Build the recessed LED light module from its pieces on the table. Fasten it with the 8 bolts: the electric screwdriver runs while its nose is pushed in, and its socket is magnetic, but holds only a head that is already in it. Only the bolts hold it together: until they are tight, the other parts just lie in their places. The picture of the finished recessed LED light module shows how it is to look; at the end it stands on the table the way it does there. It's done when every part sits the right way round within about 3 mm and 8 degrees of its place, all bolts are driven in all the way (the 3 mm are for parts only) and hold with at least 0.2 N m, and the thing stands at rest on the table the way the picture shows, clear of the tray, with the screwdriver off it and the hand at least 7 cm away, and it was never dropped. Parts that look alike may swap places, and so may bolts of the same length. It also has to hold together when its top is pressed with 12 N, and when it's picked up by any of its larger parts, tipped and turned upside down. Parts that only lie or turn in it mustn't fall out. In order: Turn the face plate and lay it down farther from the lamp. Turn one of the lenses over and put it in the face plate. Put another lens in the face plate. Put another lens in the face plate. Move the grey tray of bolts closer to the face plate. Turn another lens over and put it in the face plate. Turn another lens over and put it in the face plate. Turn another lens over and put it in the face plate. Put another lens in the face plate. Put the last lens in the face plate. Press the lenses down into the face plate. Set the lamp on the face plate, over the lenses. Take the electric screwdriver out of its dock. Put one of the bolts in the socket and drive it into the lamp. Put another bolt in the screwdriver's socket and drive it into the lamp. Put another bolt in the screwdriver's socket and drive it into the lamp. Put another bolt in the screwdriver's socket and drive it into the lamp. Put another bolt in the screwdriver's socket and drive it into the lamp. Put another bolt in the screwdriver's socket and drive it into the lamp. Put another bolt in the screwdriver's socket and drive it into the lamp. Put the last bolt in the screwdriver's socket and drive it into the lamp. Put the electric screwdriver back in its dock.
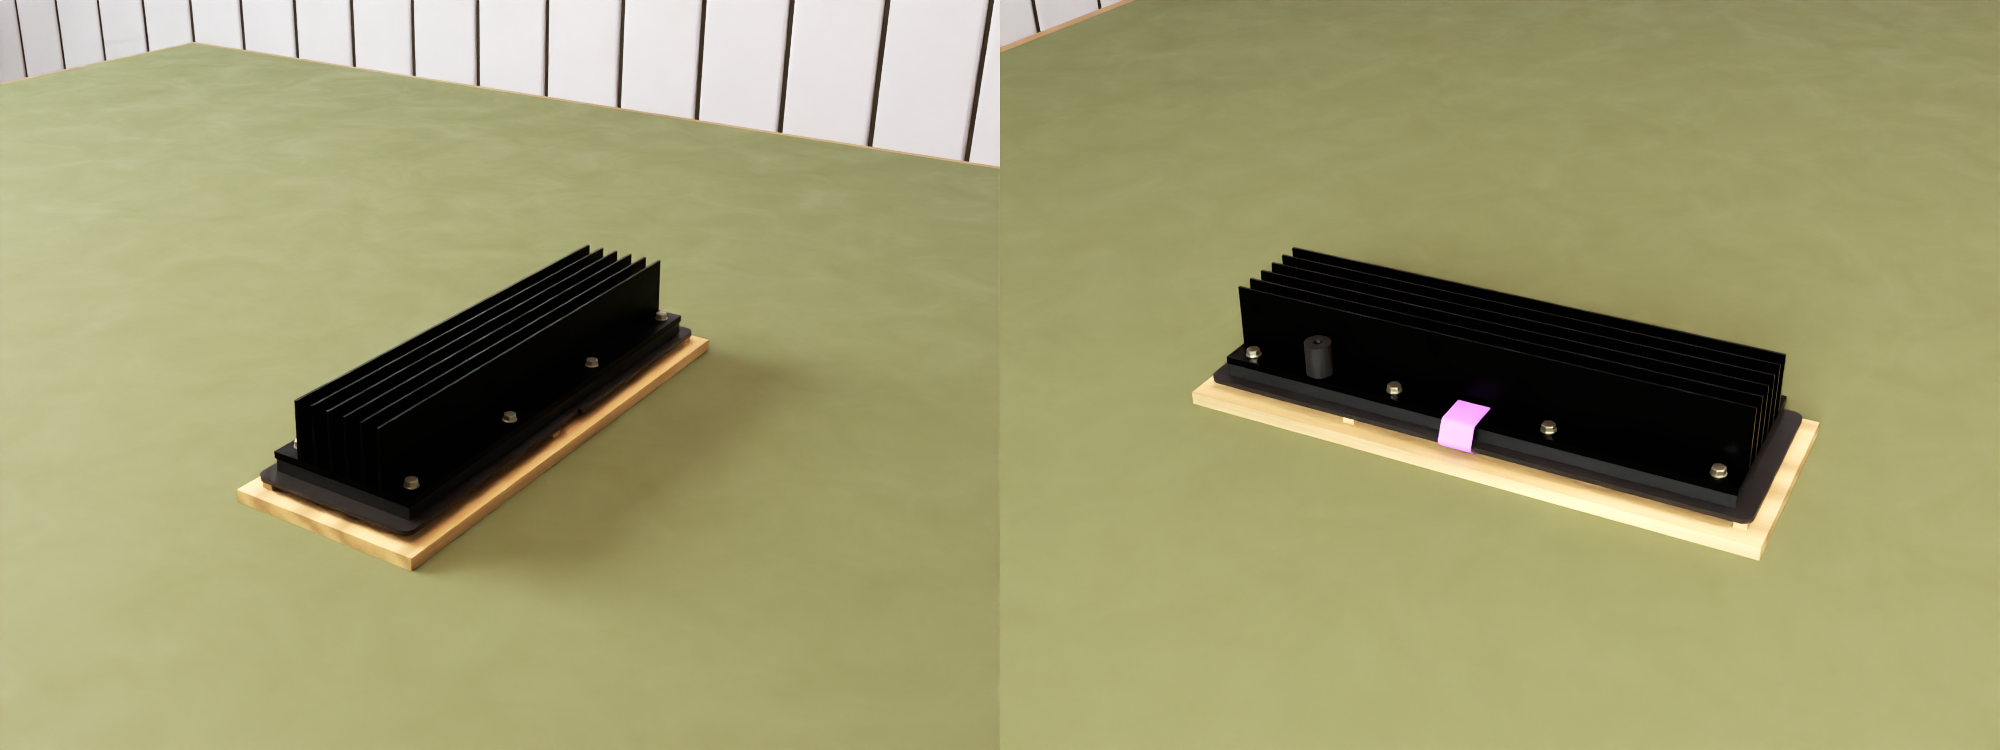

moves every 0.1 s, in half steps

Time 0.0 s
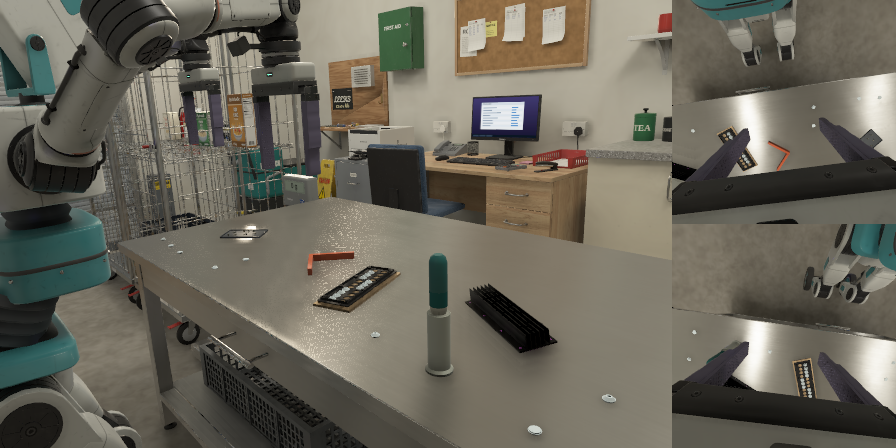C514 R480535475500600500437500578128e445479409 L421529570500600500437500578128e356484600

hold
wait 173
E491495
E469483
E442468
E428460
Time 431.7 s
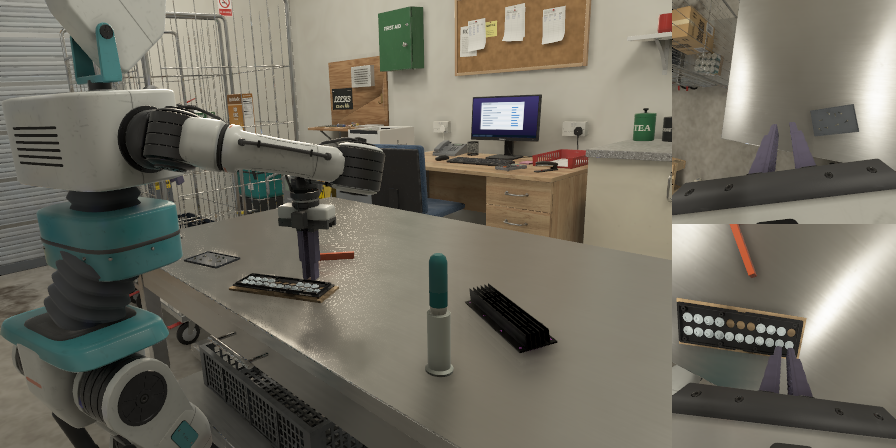C514 R481609542500600500590500456010e510535472 L377562644503593537579520442021e302516611

L487492512501488502500
hold
hold
hold
hold
L500500500
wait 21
R500502500
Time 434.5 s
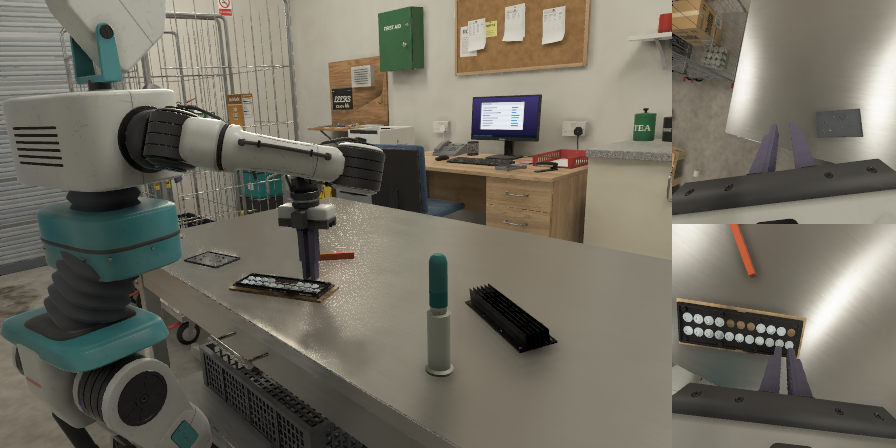C514 R481609541500600500590500456010e510535472 L374561646500592538583521449021e302516611

R501510502
R502518506
R503524508
R503526508
R504522505
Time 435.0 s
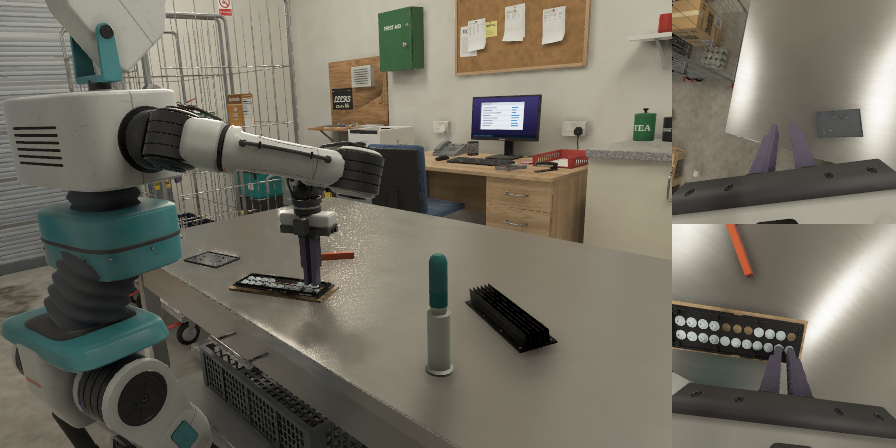C514 R482614543500600500590500456010e509537473 L374561646500592538583521449021e302516611

R501516502
R498512501
R498510501
R501506504
R502506506
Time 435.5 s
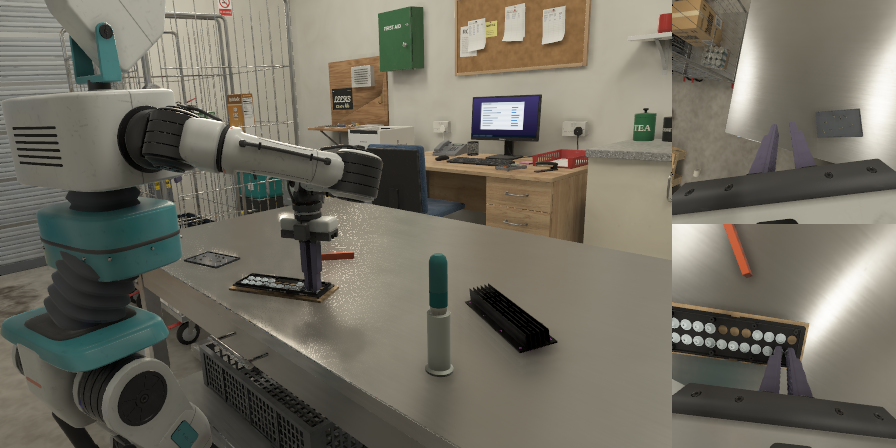C514 R482616543500600500590500456010e509538474 L374560646500592538583521449021e302516611

R499506506
R495506504
R493506498
R492506493
R494506489
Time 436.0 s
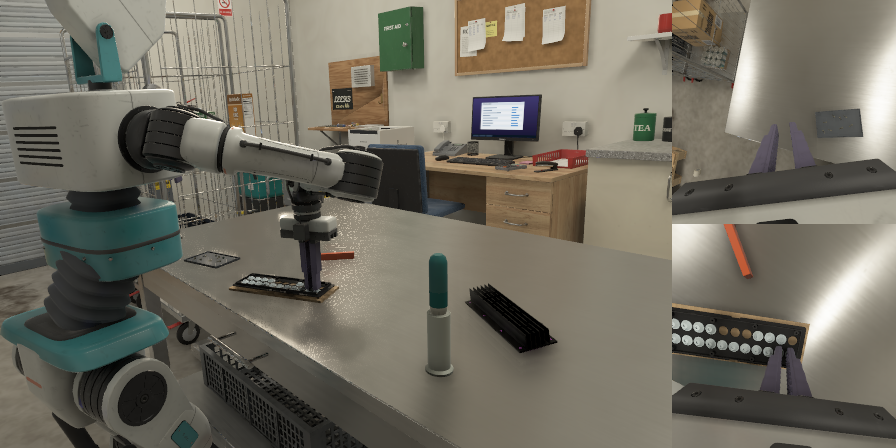C514 R482616544500600501590500456010e509538474 L374561646500592538583521449021e302516611

R499506488
R506506491
R510506493
R512506499
R512506503
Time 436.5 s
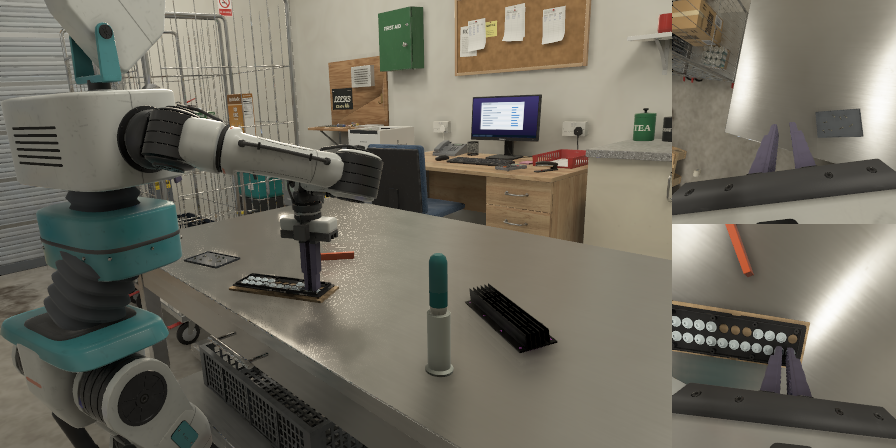C514 R482616543499600501590501457009e509538473 L374561646500592538583521449021e302516611

R509506508
R504506509
R501506504
R500506500
R500508497
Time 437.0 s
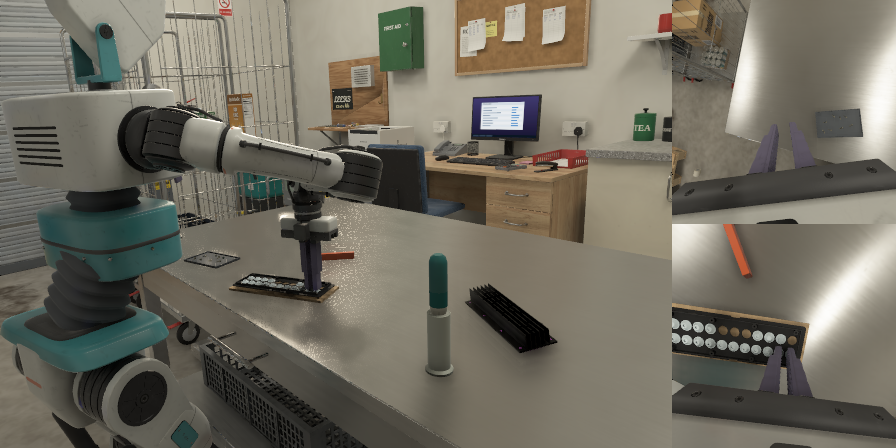C514 R482616544500600500590500456011e509538474 L374561646500592538583521449021e302516611

hold
R499502498
R494496499
R479492508
R466490518
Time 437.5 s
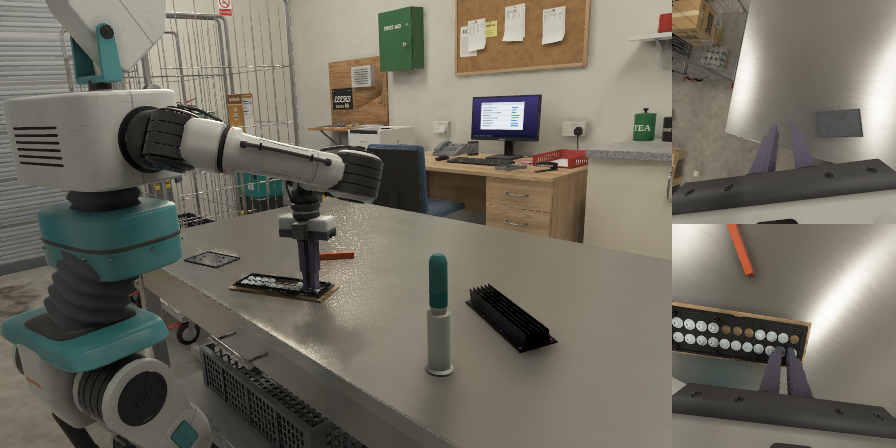C514 R480615544500600500590500456010e509538475 L374560646500592538583521449021e302516611

R464494519
R469500515
R477506509
R488512504
R496510501
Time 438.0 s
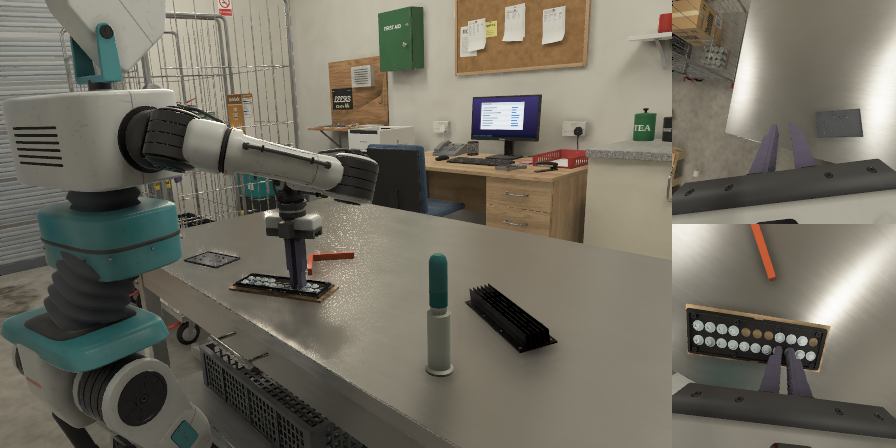C514 R473616548500600500590500456010e507541481 L374560646500592538583521449021e302516611

R500506503
R502508506
R503508508
R499508508
R495508506
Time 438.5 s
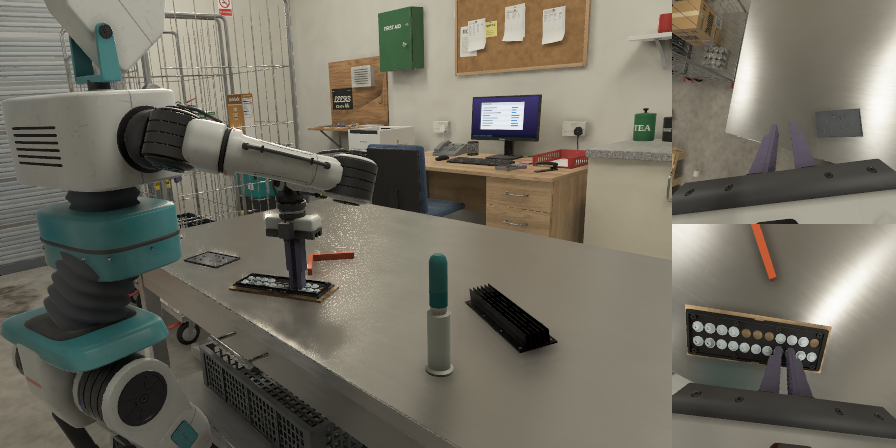C514 R473616548500600500590500456010e507541482 L374560646500592538583521449021e302516611

R493508500
R494508495
R496508491
R498508487
R503508488
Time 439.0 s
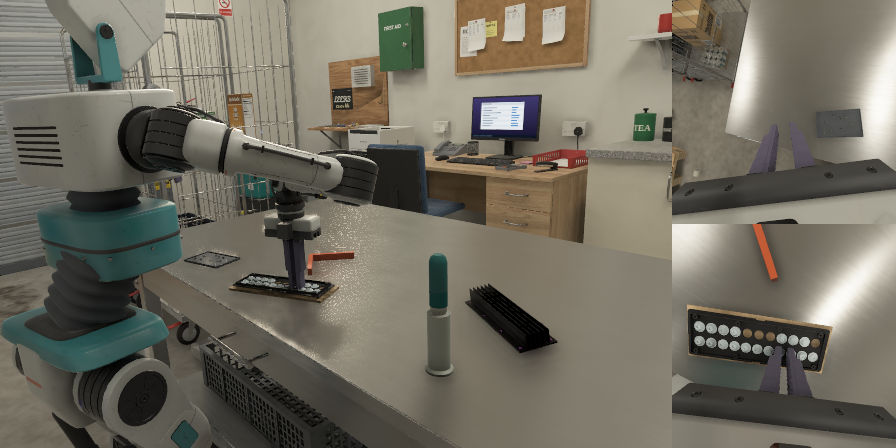C514 R472616548500600501590500456010e507541481 L374561647500592538583521449021e302516611

R508508491
R512508496
R513508500e502494506
R509508506 Le499494498
R508508507
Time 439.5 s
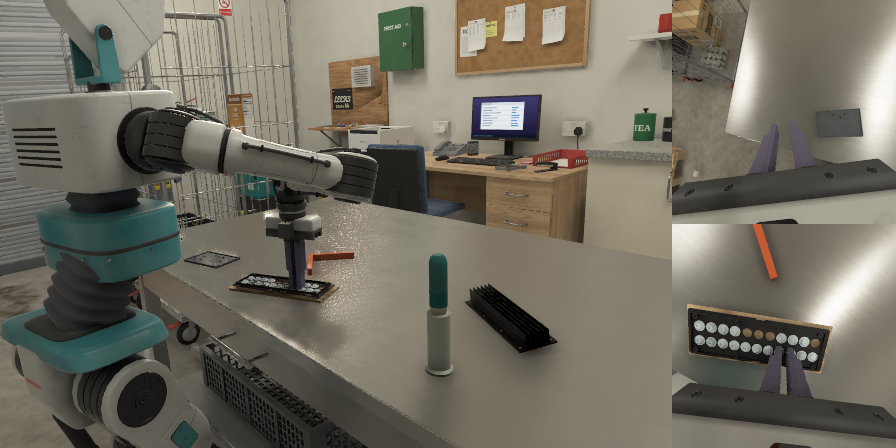C514 R472616548499600500590501456010e508540482 L374561646500592538583521448021e302515611

R505508504
R504510499
hold
R503512498
hold
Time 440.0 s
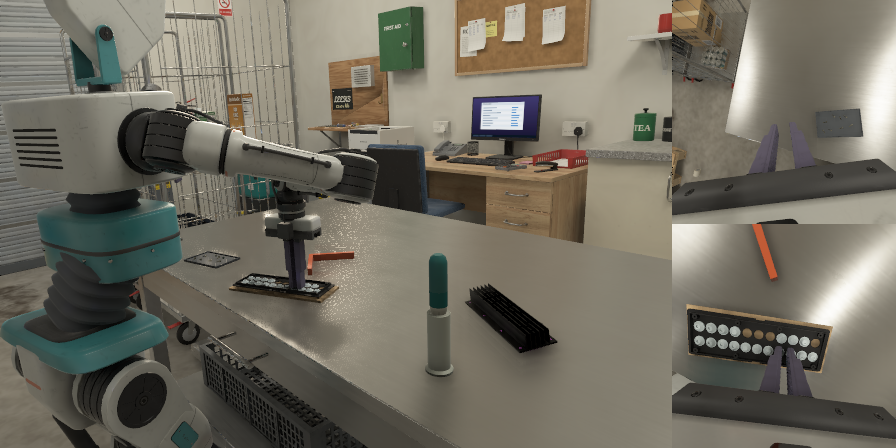C514 R472616548500600500590500456010e508540482 L374560646500592538583521449021e302515611

hold
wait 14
R503504498
R500496500
R478490511
R450490527
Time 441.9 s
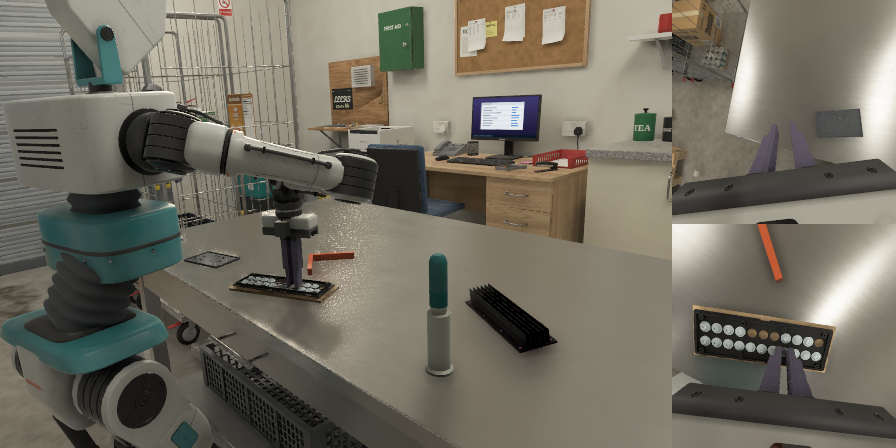C514 R469615550500600500590500456010e507541484 L374560646500592538583521449021e302515611

R432496536
R424500539
R431500534
R443500527
R462504519
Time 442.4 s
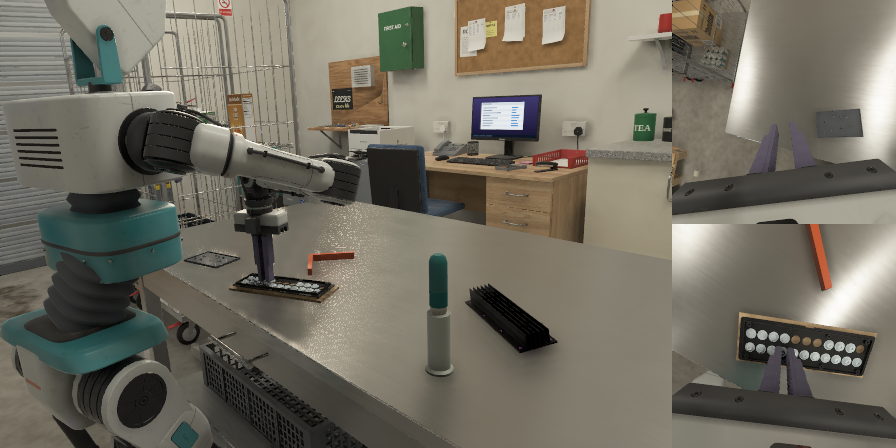C514 R452615558500600500590500456010e500545501 L374560646500592538583521449021e302515611

R477510509
R491510504
R497508502
R501506504
R503506508
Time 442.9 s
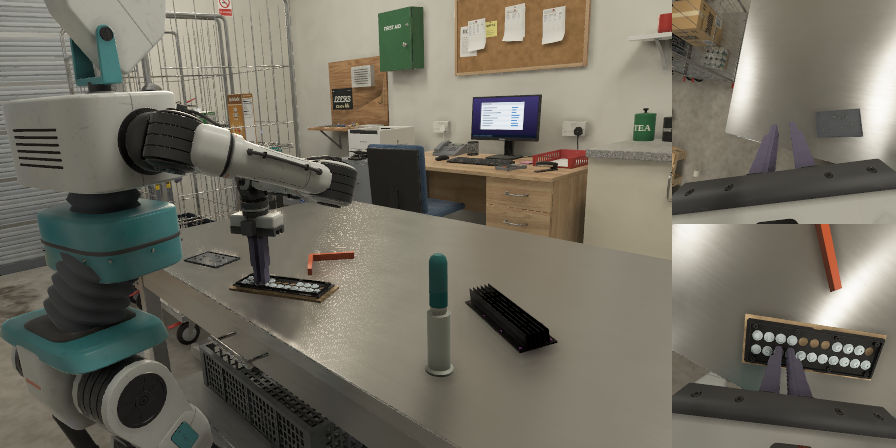C514 R449616560500600500590500456010e498546503 L374560646500592538583521449021e302515611

R500506507
R495506506
R493506500
R492506496
R494506492
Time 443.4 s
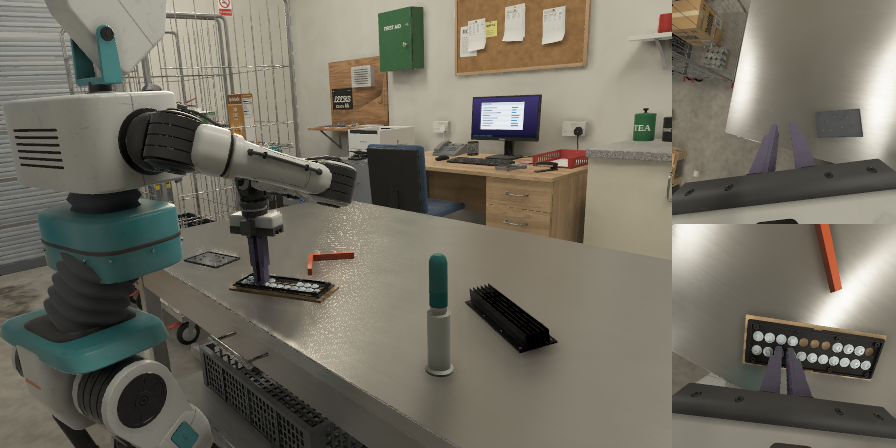C514 R449616560500600501590500456010e498546504 L374561646500592538583521449021e302515611

R496506488
R504506489
R510506493
R512506499
R512506503
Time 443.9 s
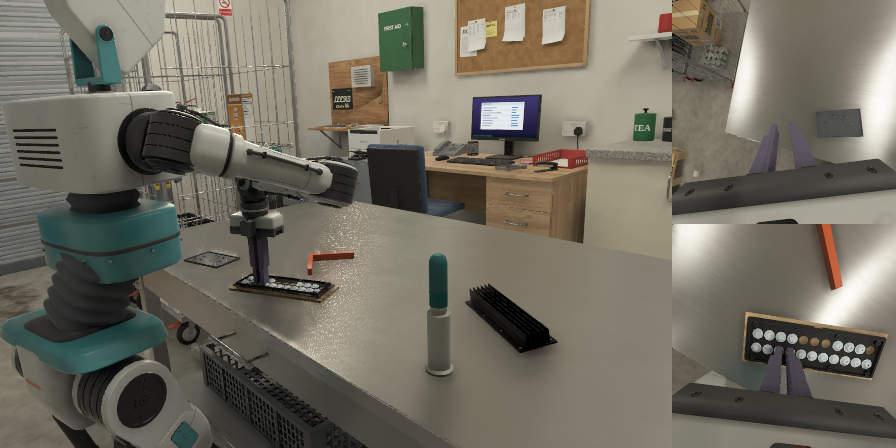C514 R449616559499600501590501456009e499546502 L374560646500592538583521449021e302515611

R509508508
R504508512
R502508509
R499508498
R498510497
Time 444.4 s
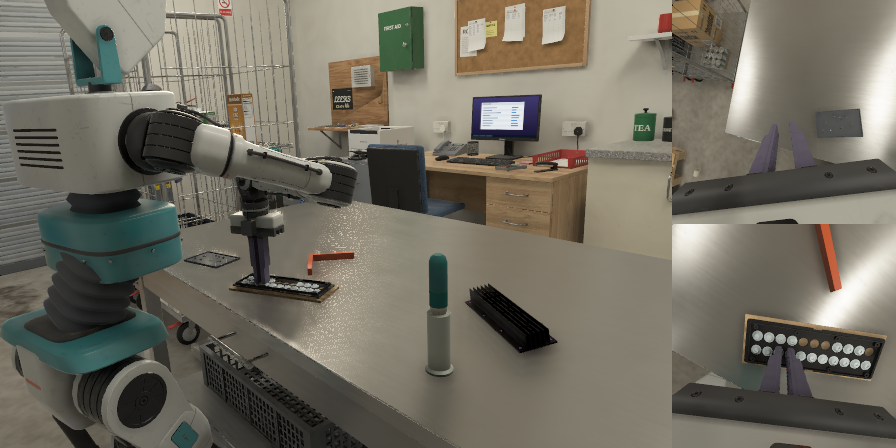C514 R449616560500600500590500456010e498546503 L374560646500592538583521449021e302515611

R499512496
R498506497
R498498497
R484494505
R469490515
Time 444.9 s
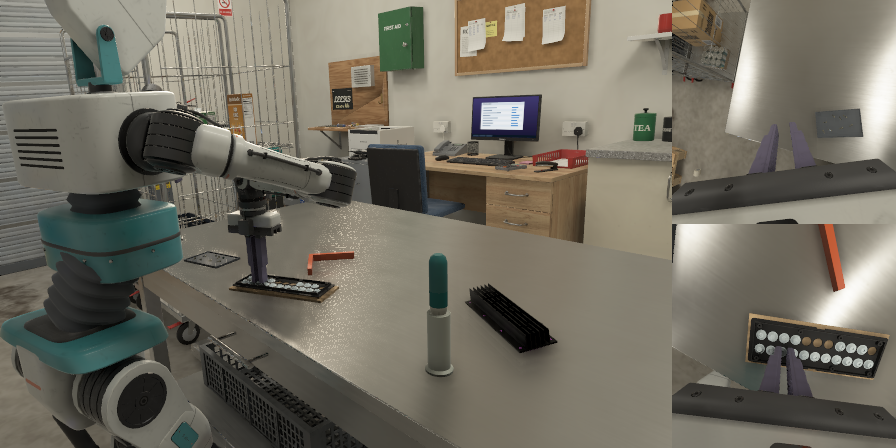C514 R446615561500600500590500456010e498546504 L374560646500592538583521449021e302515611

R463492520
R464498519
R475504513
R488510507
R495510504
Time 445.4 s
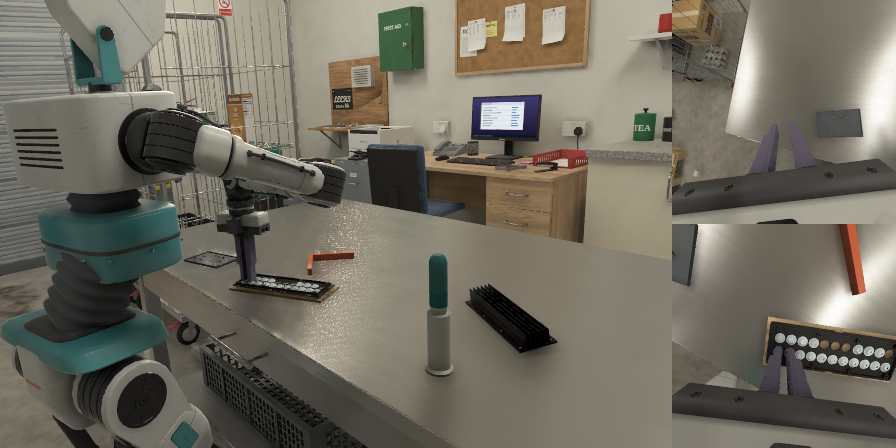C514 R440616564500600500590500456010e493548511 L374560646500592538583521449021e302515611

R498508501
R502506503
R505508506
R500508507
R495508506
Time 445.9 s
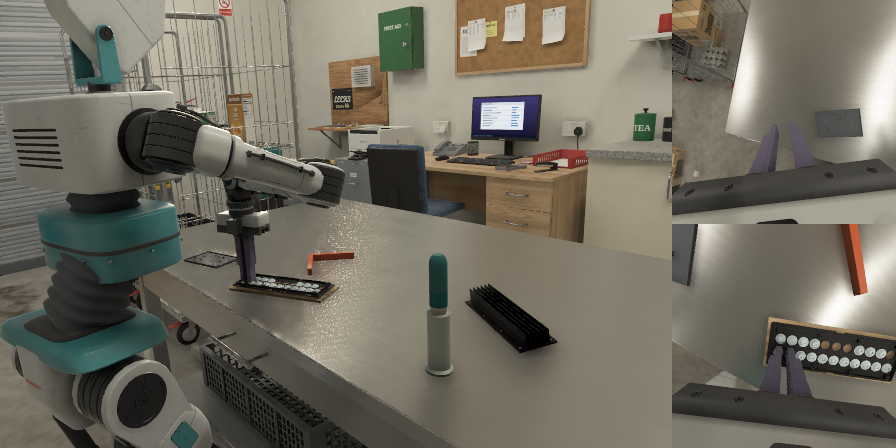C514 R439616564500600500590500456009e493548512 L374560646500592538583521449021e302515611

R492508503
R493510498
R492508493
R496508491
R500508490
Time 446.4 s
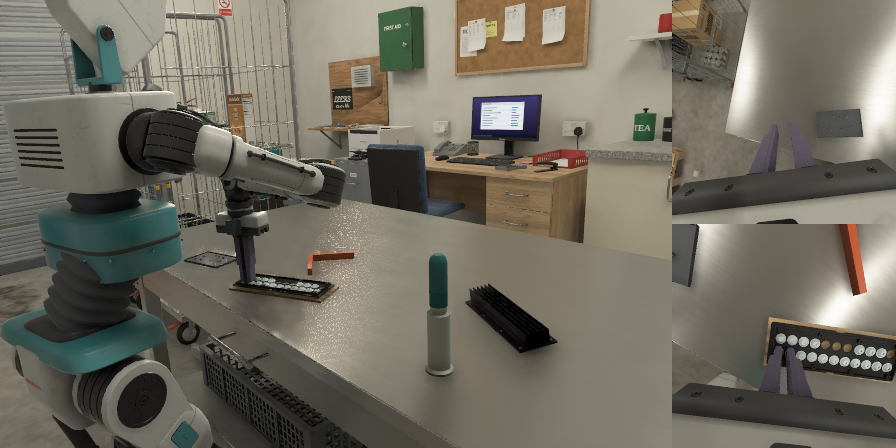C514 R439616564500600501590500456010e493548511 L374561647500592538583521449021e302515611

R506508491e504496492
R508508494
R508510501
R506508505
R504508509
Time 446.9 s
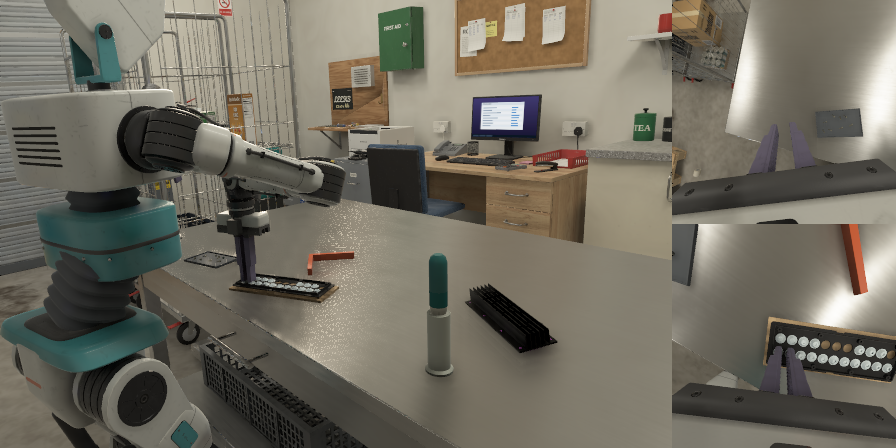C514 R439616564499600500590500456010e493547511 L374560646500592538583521449021e302514611

R502508506
R501508502
R499510496
R499512496
R499504496
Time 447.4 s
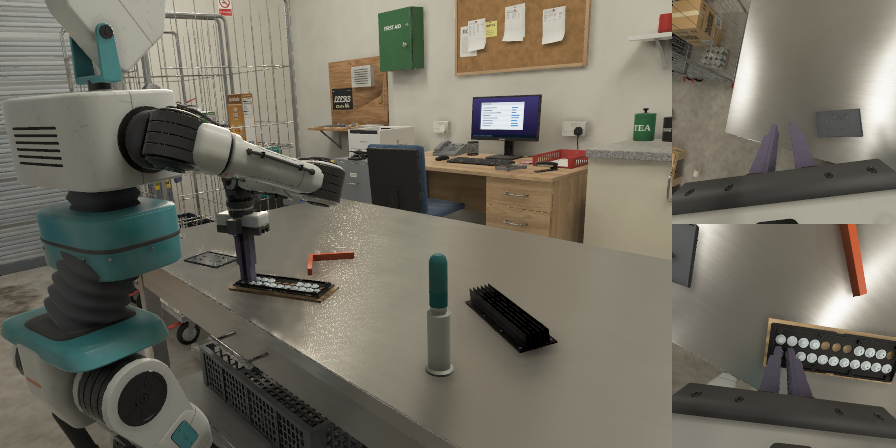C514 R439616565500600501590500456010e493547512 L374560646500592538583521449021e302514611

R501494494
R515478486
R536464478
R555468467
R568476457
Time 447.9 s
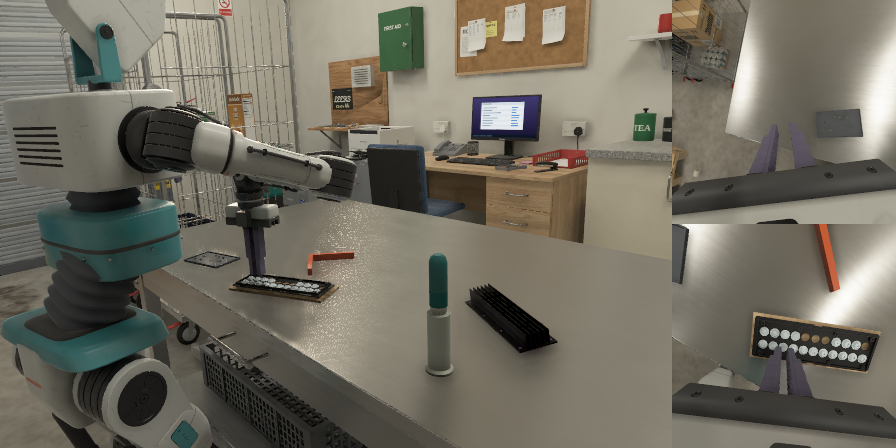C514 R449610559500600501590500456010e498544505 L374560646500592538583521449021e302514611

R563482461
R551488467
R535492477
R521494485
R511498492
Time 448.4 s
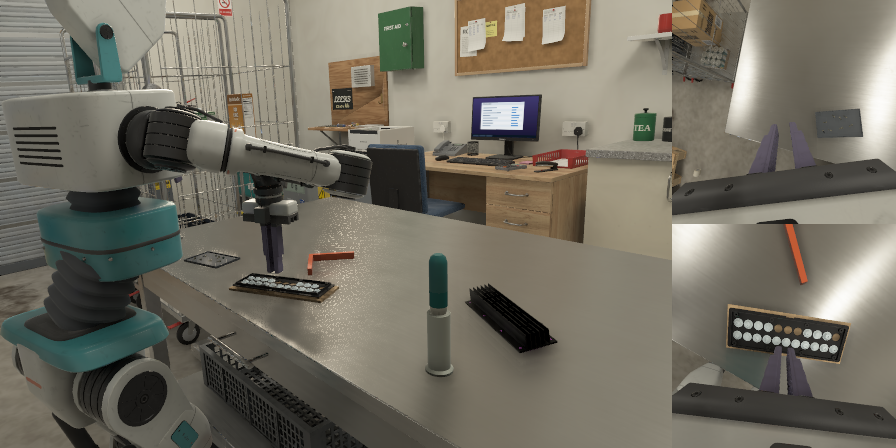C514 R459607551500600501590501456010e505540492 L374560646500592538583521449021e302514611

hold
hold
hold
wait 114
R504496499
R512490496500498500500
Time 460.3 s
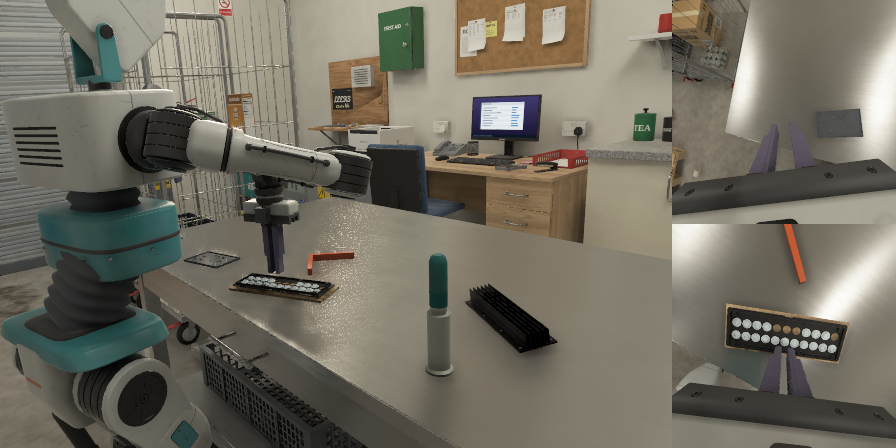C514 R460607551500600500590500456010e505540491 L374561646500592538583521449021e302514611

R525480487499496498500
R541468477499492498500
R556460471499490498500
R568456464499488498500
R577462460498486497500
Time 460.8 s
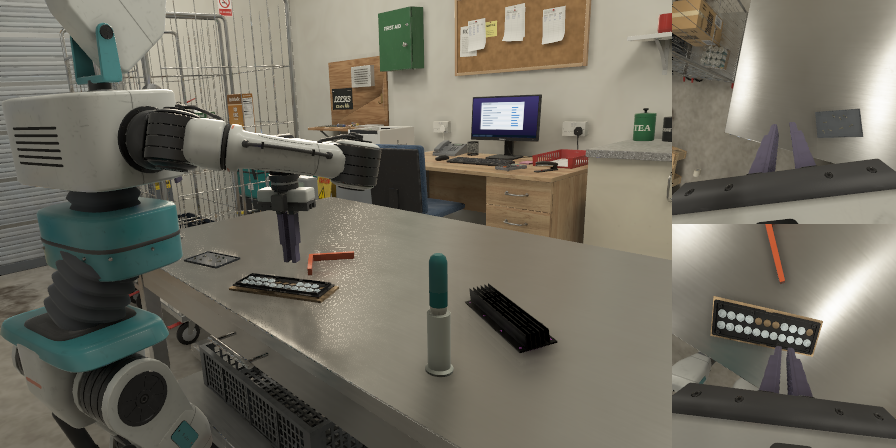C514 R473598545501600500593499464010e509533480 L374561646500592538583521449021e302514611

R585472457498486497500
R588480454499488498500
R591486452500488497500
R590492453499488496500
R589498456498488497500
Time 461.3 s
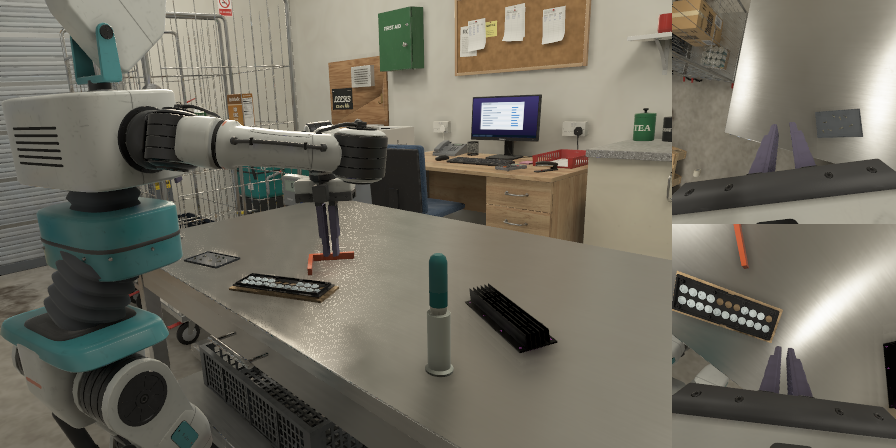C514 R497592532504600500597496475010e510527459 L374560646500592538583521449021e302514611

R589500459498488497540
R588498457499488496540
R588498454499488496540
R590498453499488496540
R589498456499488496540
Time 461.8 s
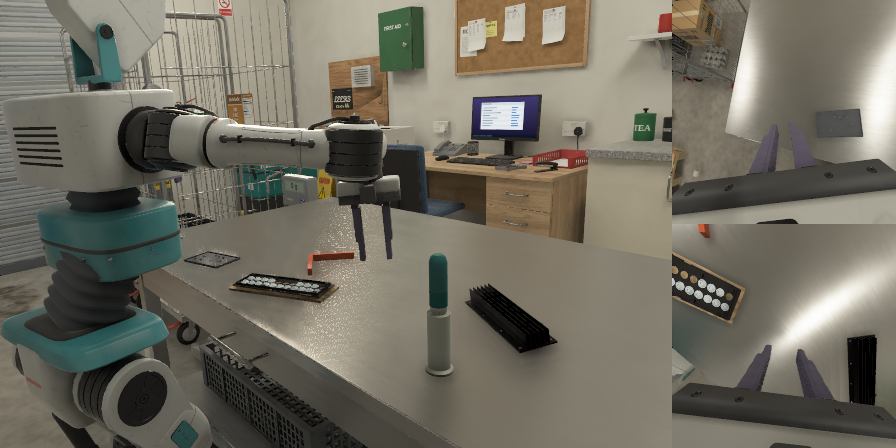C514 R519592521506600499599494486046e507524446 L374561646500592538583521449021e302514611

R589498459499488496500
R589500459500488497500
R592502456500490497500
R593502454499490496500
R590502453499488496500
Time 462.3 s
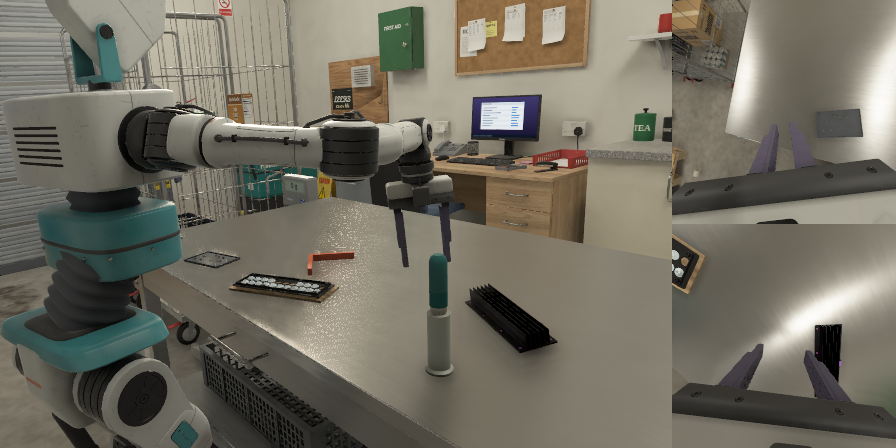C514 R545592509508600500600492497076e506523441 L374561646500592538583521449021e302514611

R589502452499488496500e501492502
R588502454499488496500 Le501506502
R585504457501486494500
R579510462501486494500
R567518470499488496500
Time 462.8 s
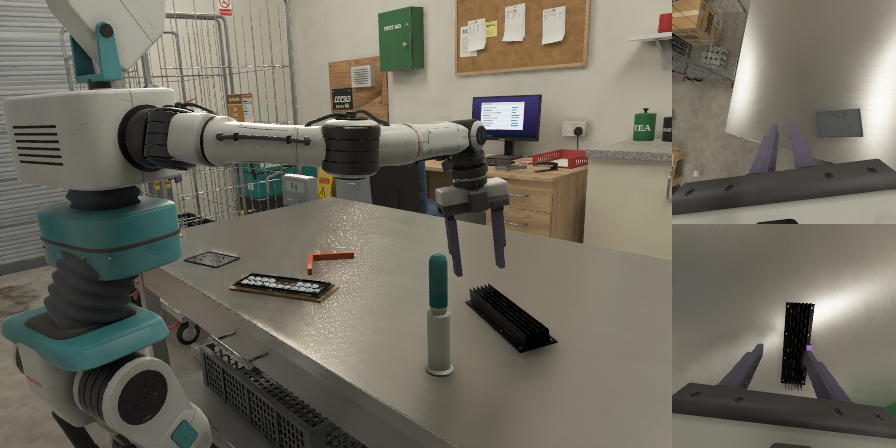C514 R569593496511599502599489509076e507523444 L374561646500592538583521449021e302515611

R549530479499488496500
R529532489499490496500
R510526497500494497500
R501516502
hold
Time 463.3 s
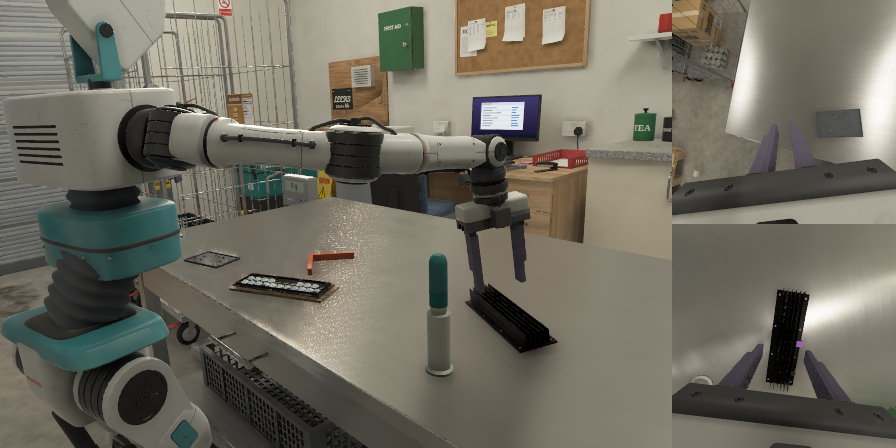C514 R578600492513599503598487517076e508525447 L374561646500592538583521449021e302515611

hold
hold
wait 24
R500502500
R503508500
R506516501
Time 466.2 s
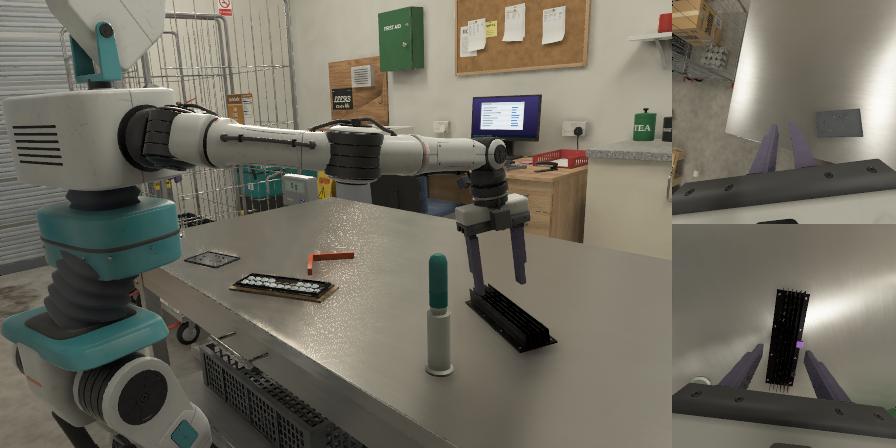C514 R579601492513599503598486517076e508525447 L374561646500592538583521449021e302515611

R508526501498500501500
R511534502500500503500
R508538501
R506538498
R506534501
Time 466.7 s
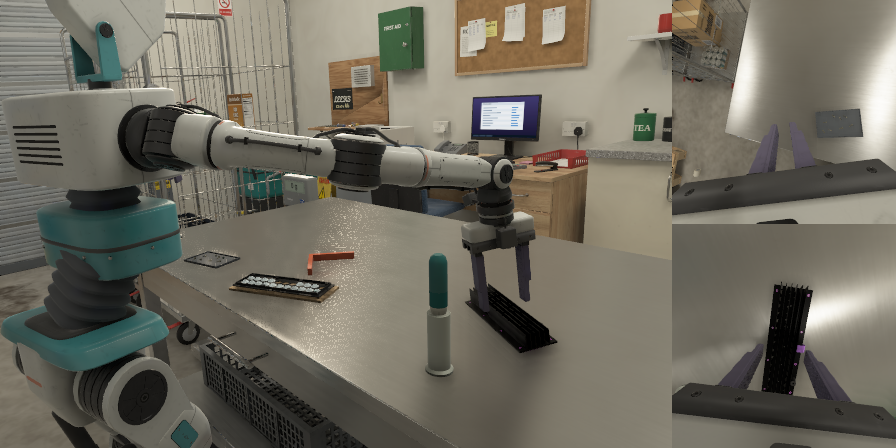C514 R581611492512599503598488517076e509529453 L374560646500592538583521449021e302515611

R504532502
R504524502
R503514500
R501506502
hold
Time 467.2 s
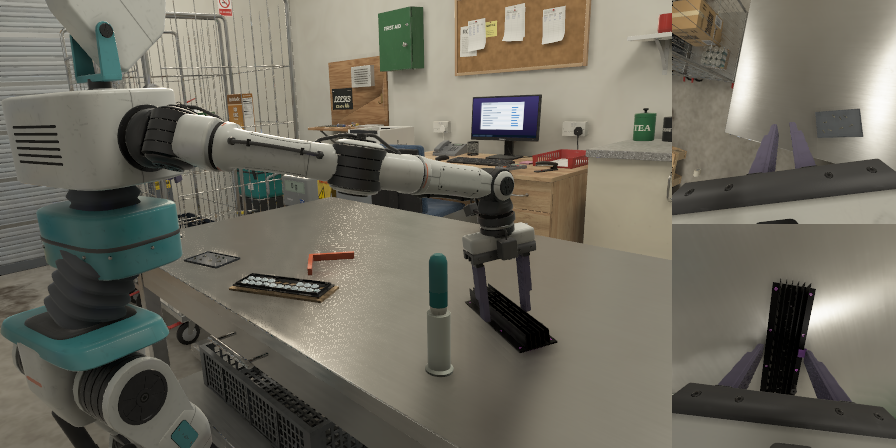C514 R582616492512599503598488517076e509532456 L374561646500592538583521449021e302515611

hold
R500500500500500500460
R500500500500500500460
R500500500500500500460
hold
hold
R500500500500500500460
R500500500500500500490
R500500500500500500490
R500500500500500500490
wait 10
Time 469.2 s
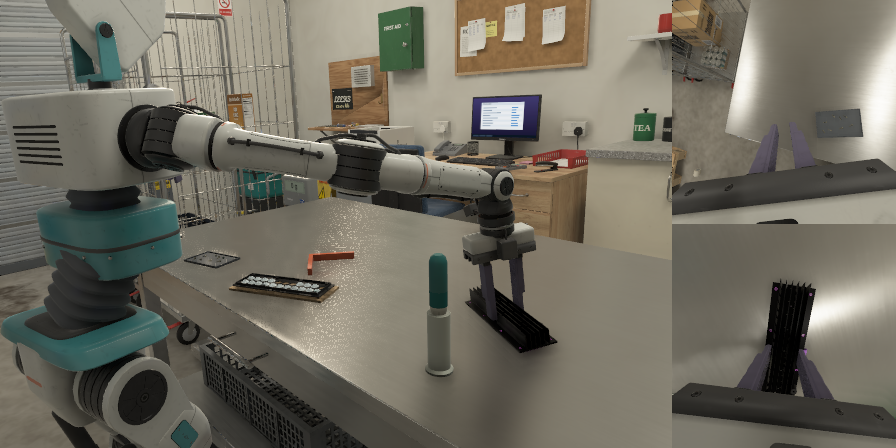C514 R581616492512599503598488517046e509532456 L374561646500592538583521449021e302515611

hold
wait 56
R500492500
R499480498
R502458499
R500434500
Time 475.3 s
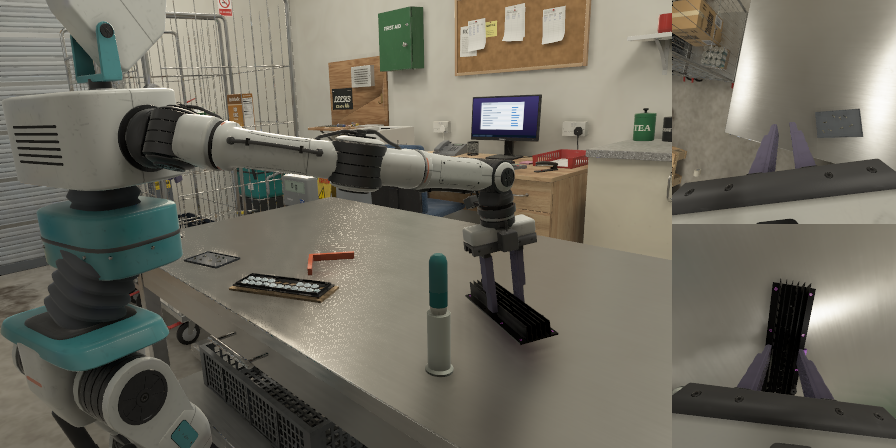C514 R582610492512599502598488517046e509530454 L374560646500592538583521449021e302515611

R490428503502502499500
R475434506503506500500
R455448513507512502500
R434464522508516504500
R421480524508518504500
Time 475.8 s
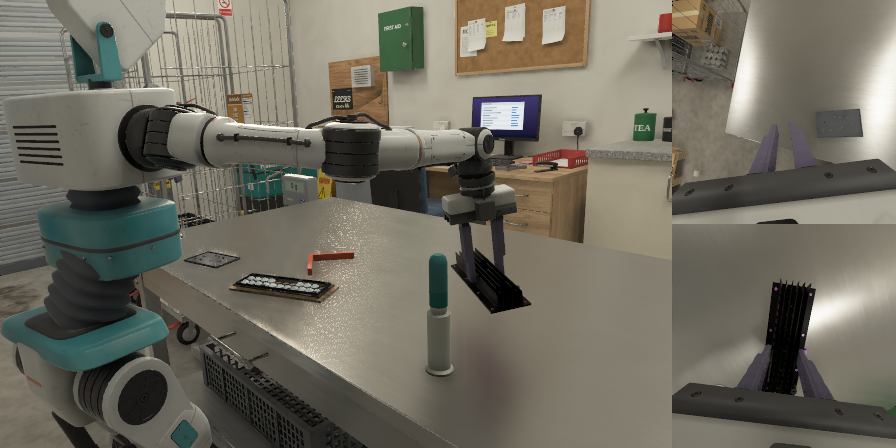C514 R570596496512599506599488507046e506524443 L374560646500592538583521449021e302515611

R417486526511520504500
R417490526511518504500
R420494527511518504500
R421496528510518503500
R419496528510518503500
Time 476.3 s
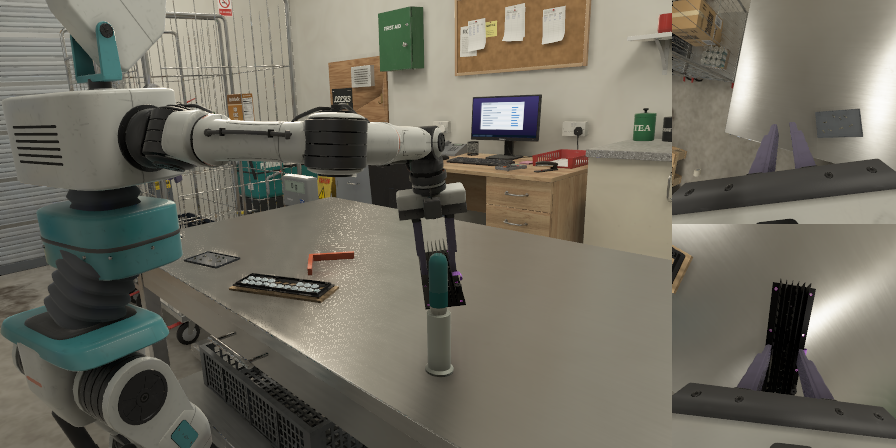C514 R548594503511598513599490487046e501519431 L374561646500592538583521449021e302515611

R417498526510518503500
R418500524508518501500
R419502525507522502500e491500484
R420500527507524502500
R421498528506526501500
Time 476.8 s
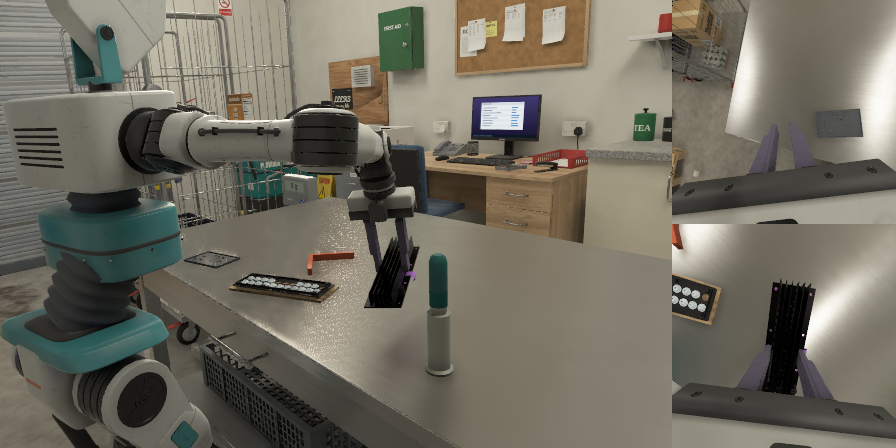C514 R527595509514598517595492469046e498518426 L374561646500592538583521449021e302516611

R421496528504530502500
R421498528502534503500
R424498529501536504500
R427498529499538506500e527516550
R430498530498540504500
